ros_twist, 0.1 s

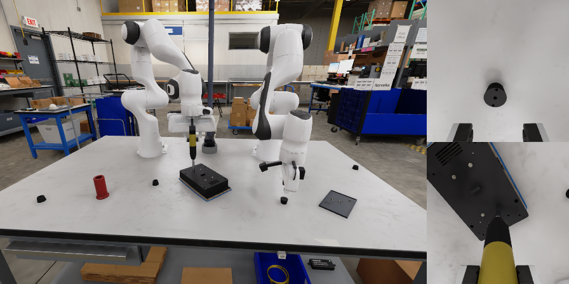R 363 -45 208, 1 0 -100, 17 -98 0, 30. L 504 334 76, -1 -4 -100, -99 17 0, 43. Camera 1169 94 487, -94 -6 -34, -6 100 1

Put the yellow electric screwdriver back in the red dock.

right_twist: {linear: {x: 0.000, y: 0.000, z: 0.000}, angular: {x: 0.00, y: 0.00, z: 0.00}}
right_gripper: {position: 0.000}
left_twist: {linear: {x: -0.005, y: -0.001, z: -0.011}, angular: {x: 0.05, y: 0.01, z: -0.05}}
left_gripper: {position: 0.043}
